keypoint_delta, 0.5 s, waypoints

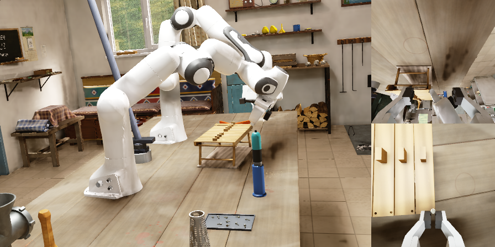R 277 454 1945, -46 85 26, 40 -6 91, 6. L 344 415 2100, -16 91 -39, 93 0 -38, 60. Camera 579, -2 22 98, 100 9 0

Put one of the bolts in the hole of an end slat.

R503502495502500507497500496 L500500500
